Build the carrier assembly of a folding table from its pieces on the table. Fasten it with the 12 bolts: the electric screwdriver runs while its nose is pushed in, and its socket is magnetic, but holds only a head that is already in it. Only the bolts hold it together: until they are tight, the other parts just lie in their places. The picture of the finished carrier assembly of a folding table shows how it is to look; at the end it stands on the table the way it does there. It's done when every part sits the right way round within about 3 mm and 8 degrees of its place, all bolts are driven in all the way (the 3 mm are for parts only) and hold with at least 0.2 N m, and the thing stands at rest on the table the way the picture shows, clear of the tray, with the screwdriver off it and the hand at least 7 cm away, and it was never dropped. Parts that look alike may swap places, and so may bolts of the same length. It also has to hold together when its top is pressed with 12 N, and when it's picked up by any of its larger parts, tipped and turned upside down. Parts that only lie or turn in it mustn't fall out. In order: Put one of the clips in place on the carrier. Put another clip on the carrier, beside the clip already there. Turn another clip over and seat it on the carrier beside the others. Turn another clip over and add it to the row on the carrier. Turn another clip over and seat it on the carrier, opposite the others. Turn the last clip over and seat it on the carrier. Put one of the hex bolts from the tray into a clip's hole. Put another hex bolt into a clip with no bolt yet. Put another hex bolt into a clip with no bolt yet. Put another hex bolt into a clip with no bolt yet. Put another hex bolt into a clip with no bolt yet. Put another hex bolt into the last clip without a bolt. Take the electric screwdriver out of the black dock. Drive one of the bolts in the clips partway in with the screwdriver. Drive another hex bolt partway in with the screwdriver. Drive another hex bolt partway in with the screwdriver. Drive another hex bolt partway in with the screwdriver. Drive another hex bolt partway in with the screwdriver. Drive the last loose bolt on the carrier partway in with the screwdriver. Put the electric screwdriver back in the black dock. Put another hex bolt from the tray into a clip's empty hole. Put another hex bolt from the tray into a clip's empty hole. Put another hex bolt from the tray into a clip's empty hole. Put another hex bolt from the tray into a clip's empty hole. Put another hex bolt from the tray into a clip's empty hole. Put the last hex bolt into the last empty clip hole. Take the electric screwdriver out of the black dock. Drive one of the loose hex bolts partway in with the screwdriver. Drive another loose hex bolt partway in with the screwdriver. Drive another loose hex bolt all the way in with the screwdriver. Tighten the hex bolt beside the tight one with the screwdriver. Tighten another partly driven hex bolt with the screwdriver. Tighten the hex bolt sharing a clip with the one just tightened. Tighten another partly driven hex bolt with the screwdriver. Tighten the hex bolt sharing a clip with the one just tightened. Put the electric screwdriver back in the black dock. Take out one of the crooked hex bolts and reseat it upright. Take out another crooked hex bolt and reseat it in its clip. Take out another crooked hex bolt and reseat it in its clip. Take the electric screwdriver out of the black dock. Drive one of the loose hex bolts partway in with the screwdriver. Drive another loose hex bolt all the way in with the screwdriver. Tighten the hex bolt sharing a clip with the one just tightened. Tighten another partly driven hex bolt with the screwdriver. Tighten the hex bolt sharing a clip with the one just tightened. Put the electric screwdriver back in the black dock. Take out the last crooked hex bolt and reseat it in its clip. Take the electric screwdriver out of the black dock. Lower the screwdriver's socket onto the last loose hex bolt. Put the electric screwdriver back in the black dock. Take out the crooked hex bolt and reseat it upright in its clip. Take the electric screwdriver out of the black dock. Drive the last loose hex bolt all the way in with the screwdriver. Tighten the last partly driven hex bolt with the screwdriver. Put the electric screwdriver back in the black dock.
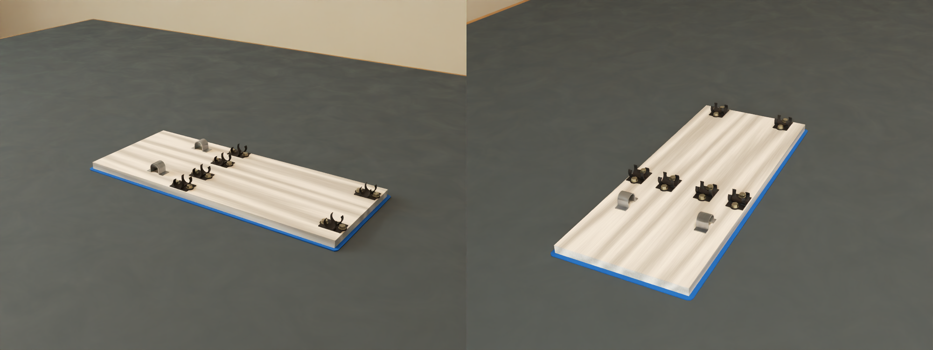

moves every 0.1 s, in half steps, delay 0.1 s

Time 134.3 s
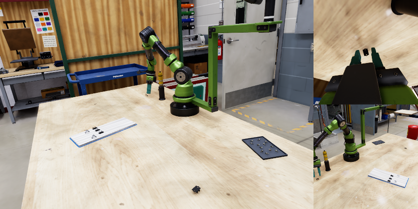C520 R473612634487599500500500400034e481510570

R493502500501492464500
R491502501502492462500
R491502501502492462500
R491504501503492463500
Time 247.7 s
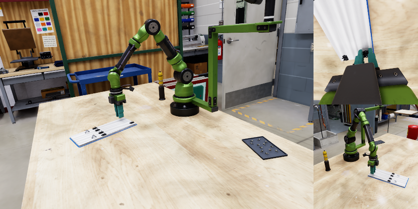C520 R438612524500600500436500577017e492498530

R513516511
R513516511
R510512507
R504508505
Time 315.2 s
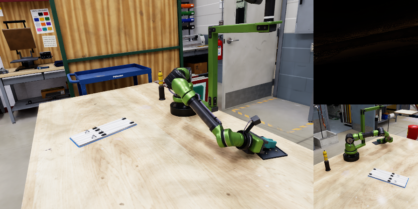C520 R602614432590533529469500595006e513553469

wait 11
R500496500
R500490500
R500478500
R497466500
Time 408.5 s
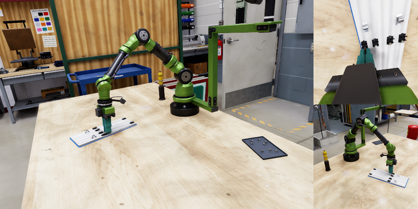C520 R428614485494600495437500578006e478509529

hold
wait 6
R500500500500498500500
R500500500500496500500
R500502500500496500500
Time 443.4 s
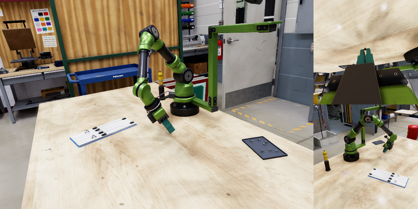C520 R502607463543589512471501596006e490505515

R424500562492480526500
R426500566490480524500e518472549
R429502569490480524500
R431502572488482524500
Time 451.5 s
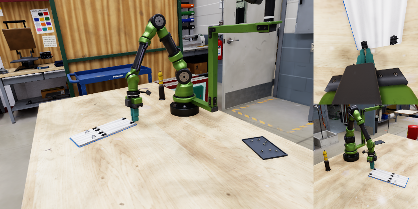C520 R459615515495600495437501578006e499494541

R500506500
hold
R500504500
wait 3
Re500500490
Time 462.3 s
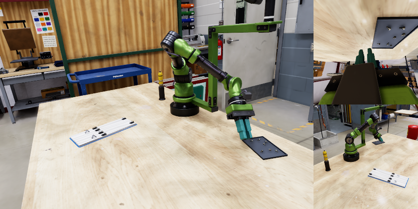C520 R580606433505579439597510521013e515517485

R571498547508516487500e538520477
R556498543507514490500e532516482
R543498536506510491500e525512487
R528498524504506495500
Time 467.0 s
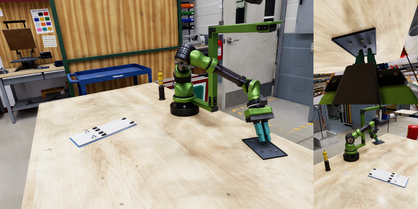C520 R596614435506582443600500509013e525529475

R500508500
R498508501
R498506501
R500504500
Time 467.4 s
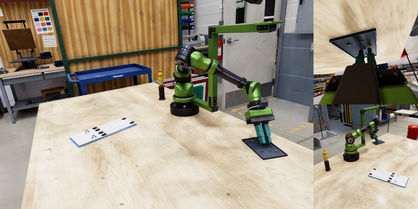C520 R596615434506582443600500509013e526530475

hold
hold
hold
hold
Re565420549
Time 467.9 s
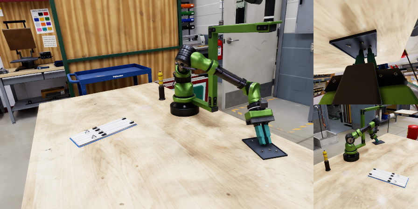C520 R596616434506582443600500509013e526530475

hold
hold
hold
hold
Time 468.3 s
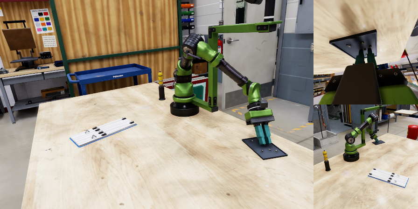C520 R596616434506582443600500509013e534520481

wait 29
R500500500500500500496
hold
R500500500500500500496
R500500500500500500496
R500500500500500500497
hold
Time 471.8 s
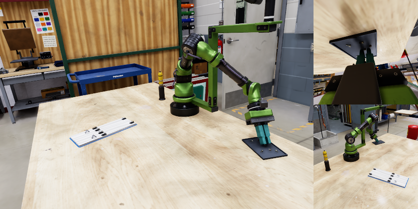C520 R596616434506582443600500509008e534520481

hold
hold
R500500500500500500497
hold
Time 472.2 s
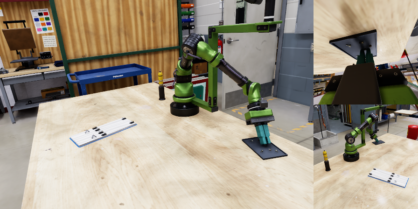C520 R596616434506582443600500509006e534520481

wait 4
R500498500
R500494500e492504496
R500488500e486506495
R500484500e482506496
R498488497500492500500e471510491
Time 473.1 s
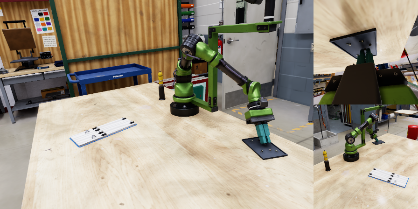C520 R596614434506582443600500509006e531521480

R495496494500480500500e453520487
R489500488500458500500
R484500485500436500500e406526496
R483500483500430500500
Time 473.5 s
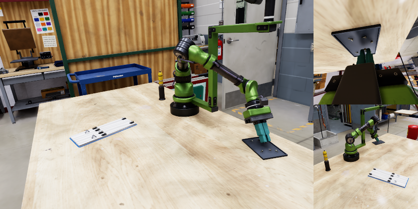C520 R594613433518582446595500531006e517525479

R483500483500434500500
R488500487498450501500e453512507
R493500490497468500500
R498506497499484498500
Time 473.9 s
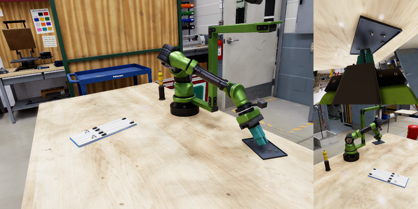C520 R591613430538582458574500567006e506529480

R499510498500494500500
R500512500
R500510500
R500508500
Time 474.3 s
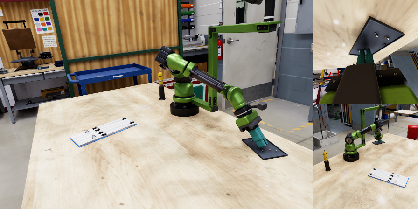C520 R591615429541582459571500571006e505530479

hold
R500502500
hold
hold
hold
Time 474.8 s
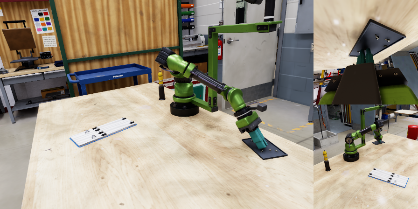C520 R591616429540582459571500571006e505531479

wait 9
R500500500500500500508
hold
hold
hold
hold
R500500500499500498500
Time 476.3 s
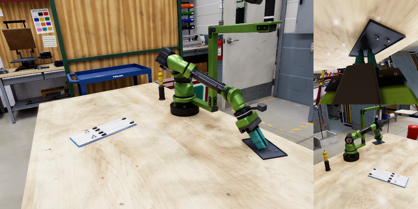C520 R591616429540582459571500571014e505531479

R500500500496500495500
R498500501491500491500
R497498502485500486500
R500498503480500480500
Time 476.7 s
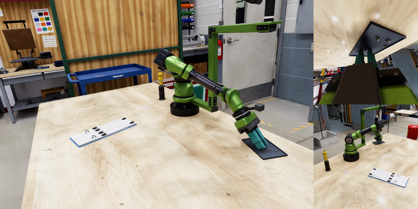C520 R591616429545576454571500571014e501534479

R500498503477500475500
R498496501473500473500
R498496501473500473500
R498496501473500473500
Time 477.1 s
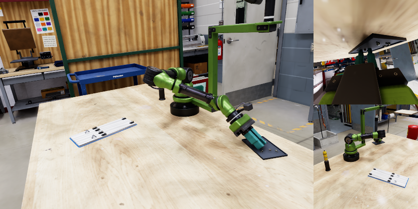C520 R590615430558557442571499570014e486556481

R498496501472500476500
R498496501478500479500
R498498501483500483500
R500500503487500489500
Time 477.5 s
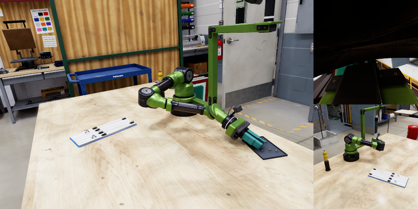C520 R590614430565537434571500570014e479579487

R501500502494500495500
R500500500
hold
hold
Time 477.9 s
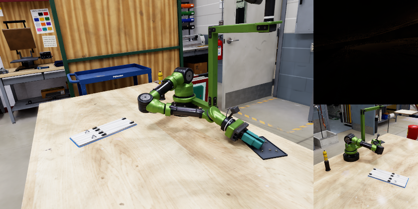C520 R590614430566533433571500570014e478582489

hold
Re503478490
hold
hold
hold
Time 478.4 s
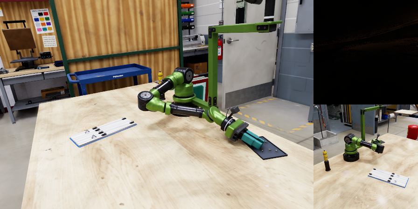C520 R590614430566534433571500570014e478580488

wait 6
R500500500500500500486
hold
hold
hold
hold
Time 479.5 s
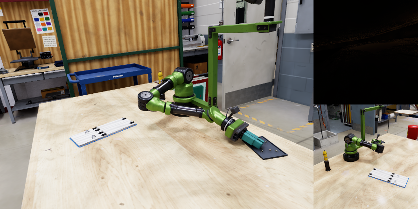C520 R590614430566534433571500570006e478580488

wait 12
R500498500
R500492500
R498482501
R497470502
R488468501502500503500
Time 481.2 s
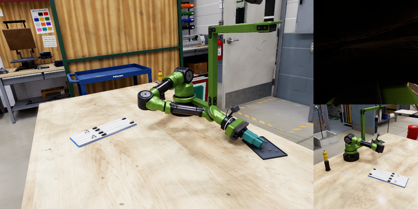C520 R590612430566534433571500570006e478576488

R470476502509500509500
R447486506515498514500
R421494510520498520500
R403500513525498524500
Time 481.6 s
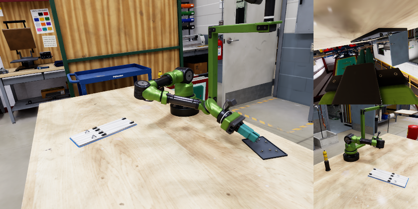C520 R582607431564543436571500571006e473555492

R395502515527496527500
R396502516528496529500
R398502517526496528500
R401500517524494527500
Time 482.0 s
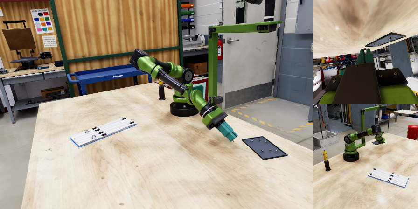C520 R560607435554566448569500573006e482518504

R401500520524492527500
R398496519524492527500
R397496525523490528500
R396500531522488526500
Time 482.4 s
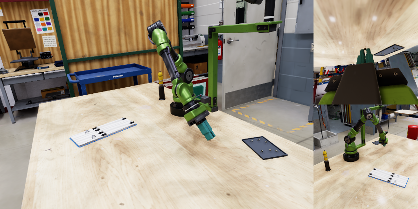C520 R538607439543583464565500576006e505500510

R400502533522486526500
R404502535519484526500
R408504540516482525500
R408504544515480524500
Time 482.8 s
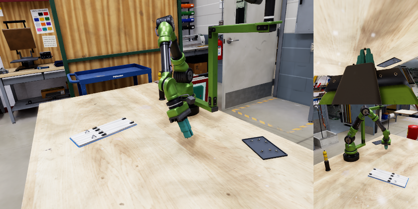C520 R518607447529594480556500583006e509497512

R411502547515478524500
R415502549514476522500
R418502554511474519500
R422502559507472517500
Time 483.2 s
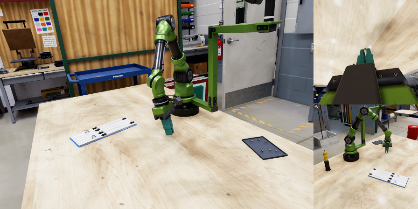C520 R499607457516598493542500591006e508496514

R427502563505470516500
R429502566505468516500
R430500568505466514500
R434500570504464512500
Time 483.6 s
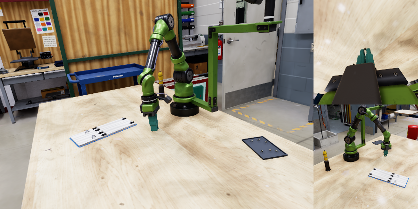C520 R483608470505600498520500598006e507495520

R438500575503462510500
R437500577501460509500
R440502581500460507500
R441500582500458507500
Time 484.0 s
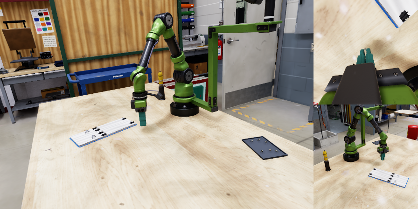C520 R470608486498600500491500600006e506493527

R444500583499456506500
R445500584501454504500
R446498586501454504500
R449498584500456503500
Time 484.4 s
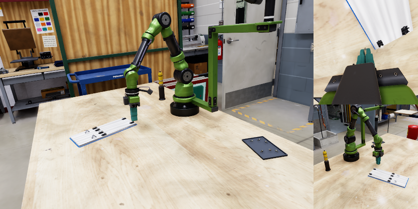C520 R457608504495600498460500592006e504492535

R457498570498462501500
R465502555501470502500
R477508534501482502500
R490516517500490500500
